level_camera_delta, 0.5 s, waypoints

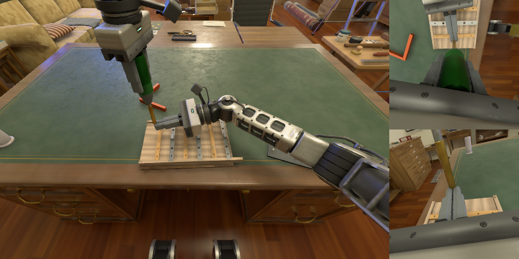R -106 359 319, -97 17 -17, -17 0 99, 1. L -119 209 318, 1 100 0, -21 0 -98, 38. Base. Head 0 50. Camera 463, 0 77 64, 100 0 0

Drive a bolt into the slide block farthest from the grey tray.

R500500500500501498515 L500499500500500500462 B500500500 E500500
